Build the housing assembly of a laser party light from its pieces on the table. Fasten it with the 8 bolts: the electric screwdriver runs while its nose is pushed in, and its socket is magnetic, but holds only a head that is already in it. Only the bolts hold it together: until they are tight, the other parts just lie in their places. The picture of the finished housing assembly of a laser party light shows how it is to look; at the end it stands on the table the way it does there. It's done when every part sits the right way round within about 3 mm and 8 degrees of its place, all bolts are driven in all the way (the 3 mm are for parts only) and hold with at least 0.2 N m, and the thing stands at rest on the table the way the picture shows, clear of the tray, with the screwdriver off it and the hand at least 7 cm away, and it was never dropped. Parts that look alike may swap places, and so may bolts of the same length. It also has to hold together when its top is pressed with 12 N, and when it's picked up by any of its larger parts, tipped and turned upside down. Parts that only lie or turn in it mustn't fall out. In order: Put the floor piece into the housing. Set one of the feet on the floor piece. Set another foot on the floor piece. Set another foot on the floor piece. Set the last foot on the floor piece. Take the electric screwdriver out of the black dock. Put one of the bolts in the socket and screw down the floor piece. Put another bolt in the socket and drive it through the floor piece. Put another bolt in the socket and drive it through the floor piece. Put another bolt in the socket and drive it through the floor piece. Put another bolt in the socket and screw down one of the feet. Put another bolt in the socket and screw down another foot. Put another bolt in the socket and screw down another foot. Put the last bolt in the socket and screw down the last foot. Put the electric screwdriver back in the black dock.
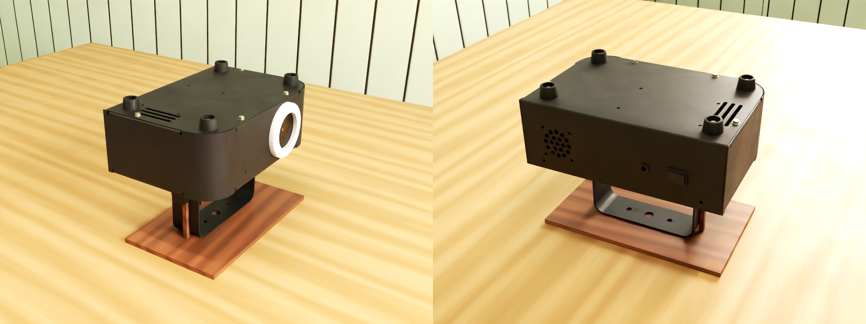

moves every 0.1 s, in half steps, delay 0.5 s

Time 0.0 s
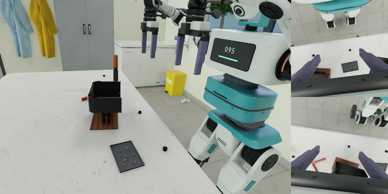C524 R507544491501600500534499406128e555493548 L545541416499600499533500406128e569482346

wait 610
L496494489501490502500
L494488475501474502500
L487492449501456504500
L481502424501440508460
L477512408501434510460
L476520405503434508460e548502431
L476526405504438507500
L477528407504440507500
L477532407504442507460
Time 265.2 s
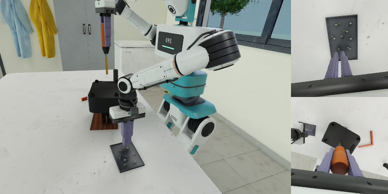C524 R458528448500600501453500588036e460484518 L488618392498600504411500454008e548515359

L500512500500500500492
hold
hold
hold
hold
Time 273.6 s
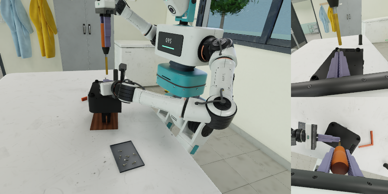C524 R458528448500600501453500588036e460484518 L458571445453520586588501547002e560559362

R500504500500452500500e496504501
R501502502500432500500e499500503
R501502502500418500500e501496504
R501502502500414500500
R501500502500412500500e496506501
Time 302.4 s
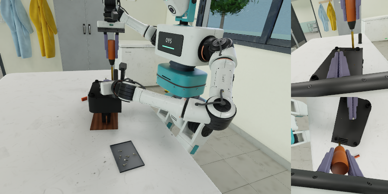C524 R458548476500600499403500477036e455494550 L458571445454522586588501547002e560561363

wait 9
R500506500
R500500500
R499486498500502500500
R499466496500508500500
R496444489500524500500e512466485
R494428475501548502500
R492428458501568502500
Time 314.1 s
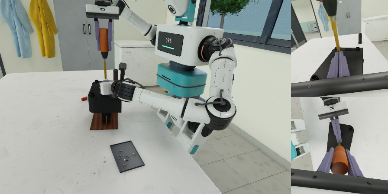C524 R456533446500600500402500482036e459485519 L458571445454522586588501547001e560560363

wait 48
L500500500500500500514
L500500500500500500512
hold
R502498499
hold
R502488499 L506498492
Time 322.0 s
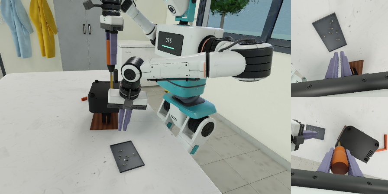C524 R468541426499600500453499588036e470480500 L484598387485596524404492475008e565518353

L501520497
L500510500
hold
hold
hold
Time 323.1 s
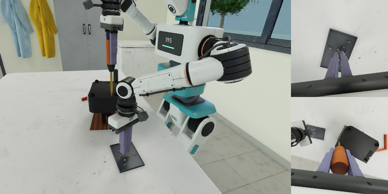C524 R468541426499600500453499588036e470480500 L487617379496600502435499424008e555521355

hold
hold
hold
hold
hold
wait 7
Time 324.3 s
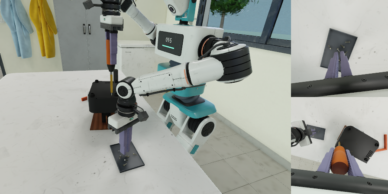C524 R468541426499600500453499588036e470480500 L487616379496600503435499424008e555521355

hold
hold
hold
hold
hold
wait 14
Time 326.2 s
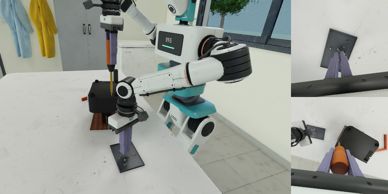C524 R468541426499600500453499588036e470480500 L487616379496600503435499424008e555521355

hold
hold
hold
hold
hold
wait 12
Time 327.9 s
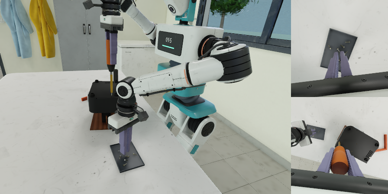C524 R468541426499600500453499588036e470480500 L487616379496600503435499424008e555521355

hold
hold
hold
hold
hold
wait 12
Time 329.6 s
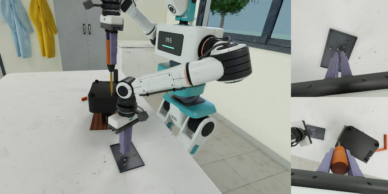C524 R468541426499600500453499588036e470480500 L487616379496600503435499424008e555521355

hold
hold
hold
hold
hold
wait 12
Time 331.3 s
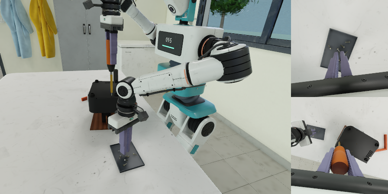C524 R468541426499600500453499588036e470480500 L487616379496600503435499424008e555521355

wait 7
R500500500 L500506500500498500500
R499502498 L501512502500494500500
R497506497 L501518502500492500500e494502502
R499506496 L500520500500492500500
R499504498 L498518501
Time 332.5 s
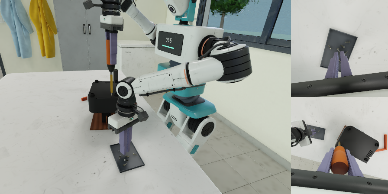C524 R468541426499600500453499588036e470480500 L487616379496600503435499424008e555521355

R500504500 L500514500
L500510500
R501498502 L501506502
hold
R500498500
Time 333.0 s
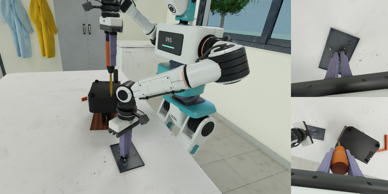C524 R468543425499600500453499588036e470480499 L487621379496600502439500420008e554522356

L501506502501500502492
hold
R497498499
hold
hold
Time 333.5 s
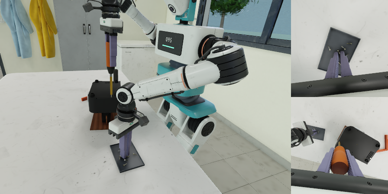C524 R468543425499600500453499588036e470481499 L487622379496600502439499420008e553523356

hold
hold
R499498498
R499498496
R501498497
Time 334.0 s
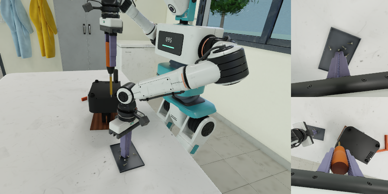C524 R467543425499600500453499588036e470481499 L488622380496600502439499420002e554523356

hold
R502500499
R502500499
R501500502
hold
R498502501
R497502499
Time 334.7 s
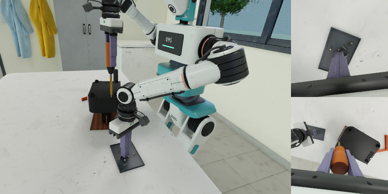C524 R468543425499600500453499588036e470481499 L488622380496600502439499420002e554523356

hold
hold
hold
hold
hold
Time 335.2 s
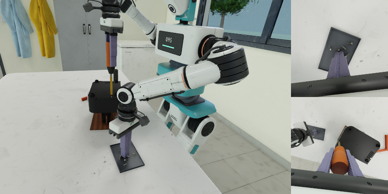C524 R468543425499600500453500588036e470481499 L488622380496600502439499420002e554523356

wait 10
L499498498
R497500499 L499488498
L498466501505514503500
L497448505511534507500
R497494499 L498440511516558516500
L496442518518580523500
R497498499 L494446521519590532500
L493450523519594538500
L493452523515592544500
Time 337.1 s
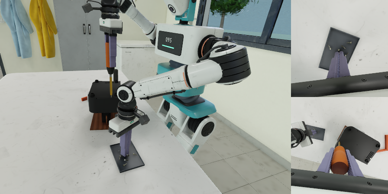C524 R467544425499600501453499588036e470481499 L487618379495600504436500423002e555521355

R503502501 L493452522512590549500
L491454524510588554500
R503502501 L491456524508584561500
L491456524505580566500
L489456525502578569500e523516501
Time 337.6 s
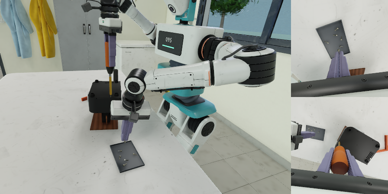C524 R467543425499600500453499588036e470481499 L486603384483594528402487484002e569522352

Re502506499 L490458527498572575500
L490458527497568579500e520522502
L491460529497564584500
L489458529493558587500
L488464534490552590500
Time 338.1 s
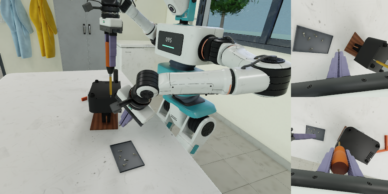C524 R467543425499600500453499588036e470481499 L484590391470578555438440551002e579527351

L486464534489546592500
L485468537490540594500
L481472538490534594500e494540506
L482480536490524577500
L485490530492514551500
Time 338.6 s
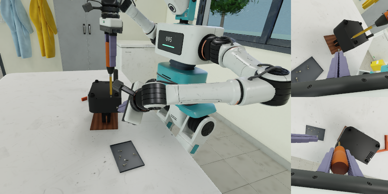C524 R467543425499600500453499588036e470480499 L482579398461554575530431566002e583534351

L492496520496506527500
hold
L500500500501500502500
hold
hold
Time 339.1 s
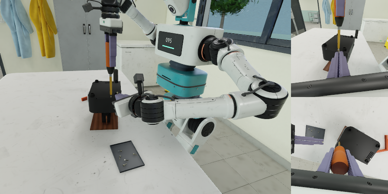C524 R467544425499600500453499588036e470481499 L478572407455526585586489549002e583544353

hold
hold
hold
R502500499
hold
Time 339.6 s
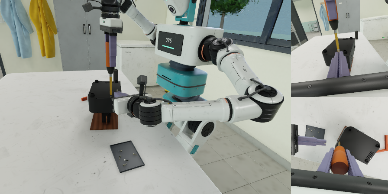C524 R467543425499600500453499588036e470481499 L477571410454521586588501547002e582546354

R504498501
R504498501
R502498499
R502498499
hold
R499500498499500498500
R497500499
hold
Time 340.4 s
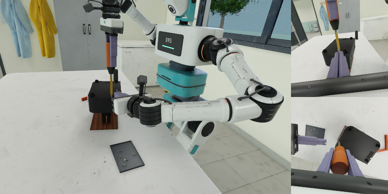C524 R468544425499600500453499588036e470481499 L477571410454521586588501547002e582546354

hold
R500498500
hold
hold
hold
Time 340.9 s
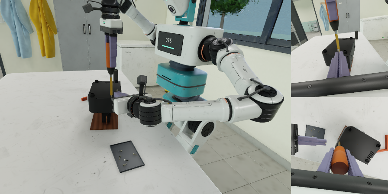C524 R468544425499600500453499588036e470481499 L477571410454521586588501547002e582546354

hold
hold
R500500500
R500502500
R500506500
R500510500
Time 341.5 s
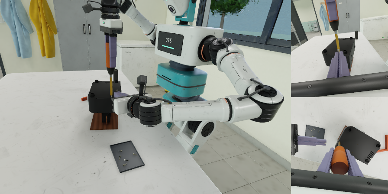C524 R468544425499600500453499588036e470481499 L477571410454521586588501547002e582546354

R500512500
R500512500
R500512500
hold
hold
hold
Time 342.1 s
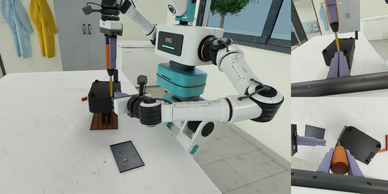C524 R468546425499600500453499588036e469482499 L477571410454521586588501547002e582546354

hold
hold
hold
R500510500
hold
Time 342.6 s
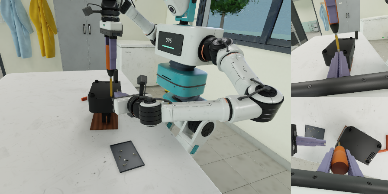C524 R468546425499600500453500588036e469482499 L477571410454521586588501547002e582546354

hold
hold
hold
hold
hold
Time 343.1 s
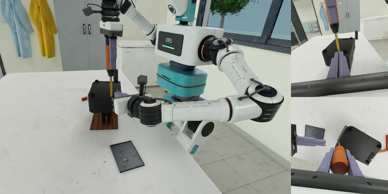C524 R468546425499600500453500588036e469482499 L477571410454521586588501547002e582546354

hold
R500510500
hold
hold
hold
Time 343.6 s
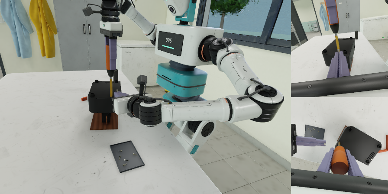C524 R468546425499600500453500588036e469482499 L477571410454521586588501547002e582546354

hold
hold
hold
hold
R500510500
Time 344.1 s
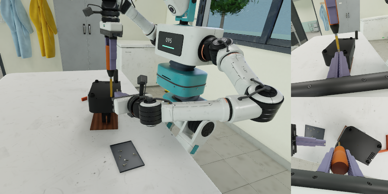C524 R468547425499600500453500588036e469482499 L477571410454521586588501547002e582546354

hold
hold
hold
hold
R500510500
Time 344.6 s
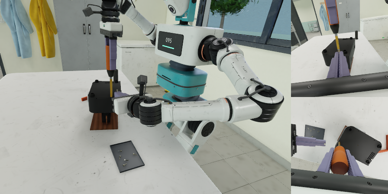C524 R468547425499600500453500588036e469482500 L477571410454521586588501547002e582546354

hold
hold
hold
hold
hold
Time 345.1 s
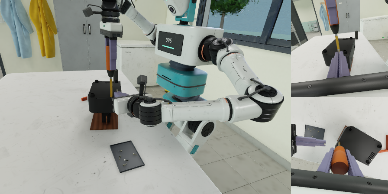C524 R468547425499600500453500588036e469482500 L477571410454521586588501547002e582546354

hold
hold
hold
hold
hold
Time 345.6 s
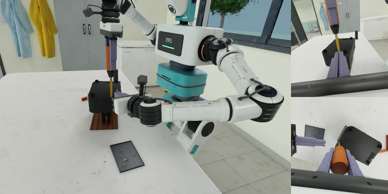C524 R468547425499600500453500588036e469482500 L477571410454521586588501547002e582546354

hold
hold
hold
hold
hold
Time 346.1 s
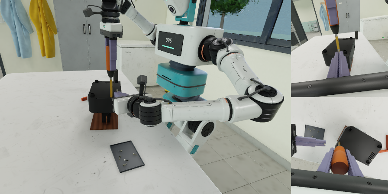C524 R468547425499600500453500588036e469482500 L477571410454521586588501547002e582546354

hold
hold
hold
hold
hold
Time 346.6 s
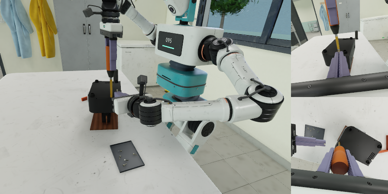C524 R468547425499600500453500588036e469483500 L477571410454521586588501547002e582546354

R500508500
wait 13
R500504500
R500496500
R499478503
R498460507
R490436527 L494498513
R481428544 L486498528
R472430562 L474498553
R469438572 L461498572
R469454572 L456496582
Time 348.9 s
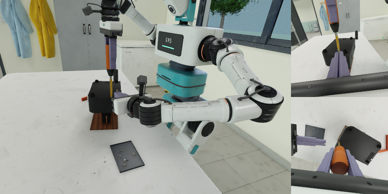C524 R467545426500600500453500588036e469482500 L477571410454521586588501547002e582546354

R475472563 L454496583
R486492541 L454500583e439506512
R495506516 L456504581
R499512503 L465506565
R500508500e503498501 L477506546
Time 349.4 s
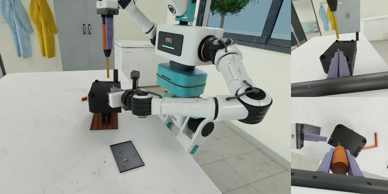C524 R461527440499600500453500588036e468476511 L470570422454521586588501547002e576548355

L489504523
R502498499 L496500508
hold
hold
hold
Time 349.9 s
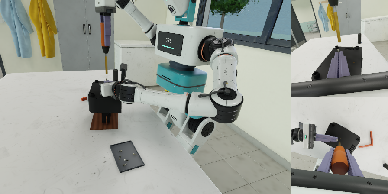C524 R458527447500600500453500588036e466475520 L459571443454521586588501547002e560551358

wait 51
R500500500
R497504499
R494510496
R494514496
R494514496
R497512499
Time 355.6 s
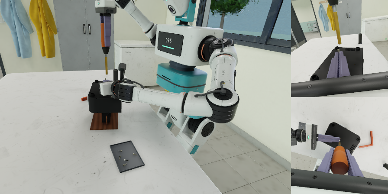C524 R458527447500600500453500588036e466475520 L458571445454522586588501547002e558552359

R500508500500488500500
R500506500500470500500
R500502500500446500500 L500498500
R500500500500426500500
R500500500500414500500
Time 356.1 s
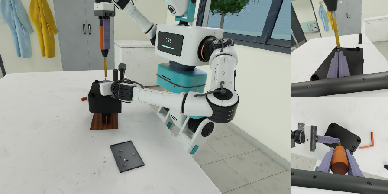C524 R457531446500600500453500588036e465476519 L458571445454522586588501547002e558552359

R498500501500410500500e489516499
R498500501499412498500
R498500501499414498500
R500502500500428500500
R502502499500448500500
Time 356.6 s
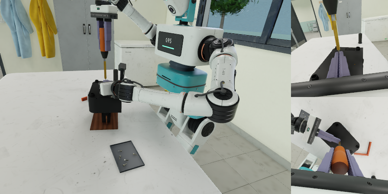C524 R457532446499600500423499564036e463479519 L458571445454522586588500547002e558551359

R502500499500470500500
hold
hold
hold
hold
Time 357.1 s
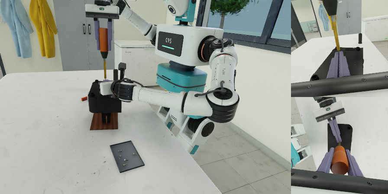C524 R456532446500600500400500491036e460484518 L458571445454522586588501547002e558551359

hold
hold
R500500500
hold
hold
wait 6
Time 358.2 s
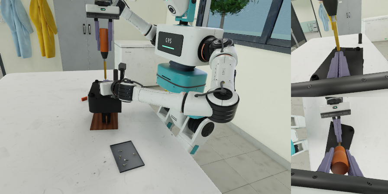C524 R456533445500600500402500478036e460485518 L458571445454522586588501547001e558552359

hold
hold
hold
hold
hold
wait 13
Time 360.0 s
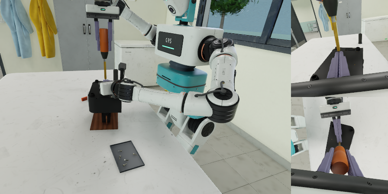C524 R456533445500600500402500478036e459485518 L458571445454522586588501547001e558552359

hold
hold
hold
hold
hold
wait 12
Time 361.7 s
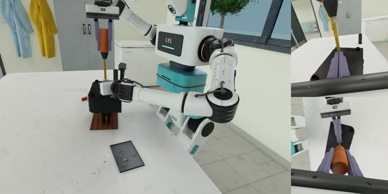C524 R456533445500600500402500478036e459485518 L458571445454521586588501547001e558552359

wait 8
L501502502500500500514
L501502502500500500513
hold
hold
hold
hold
R501496502 L501498497
